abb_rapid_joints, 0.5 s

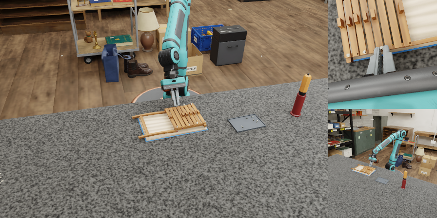R joints 43 -22 141 30 32 132, 422 -254 46, 56 -16 -81, -27 -96 0, 6. Base. Camera 1378 -928 855, -69 43 -58, 53 85 0
MoveAbsJ [42.8,-22.4,140.7,30.0,32.0,131.7], vmax, fine, tool0;
g_MoveTo 6.0;
Set_base [0.0,0.0,0.0];

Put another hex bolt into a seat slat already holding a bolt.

MoveAbsJ [42.8,-22.2,140.8,30.2,31.7,131.5], vmax, fine, tool0;
g_MoveTo 0.0;
